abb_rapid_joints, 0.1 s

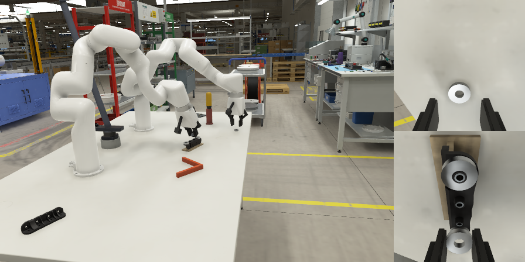R joints 89 20 -46 131 70 24 -82, 436 27 82, 16 40 -90, -93 38 0, 26. L joints 36 42 -44 101 36 52 -137, 632 345 53, 0 0 -100, -93 38 0, 44. Camera 764 -1432 507, -20 94 -27, 98 19 -4
T_ROB_R: MoveAbsJ [89.3,20.2,-45.9,131.0,69.9,24.4,-82.2], vmax, fine, tool0;
T_ROB_R: g_MoveTo 26.0;
T_ROB_L: MoveAbsJ [36.2,42.0,-44.5,101.4,36.4,52.0,-136.5], vmax, fine, tool0;
T_ROB_L: g_MoveTo 43.9;

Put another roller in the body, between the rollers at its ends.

T_ROB_R: MoveAbsJ [88.2,21.2,-44.6,130.9,72.3,24.2,-84.3], vmax, fine, tool0;
T_ROB_R: g_MoveTo 15.1;
T_ROB_L: MoveAbsJ [36.1,42.0,-44.5,101.3,36.5,52.0,-136.6], vmax, fine, tool0;
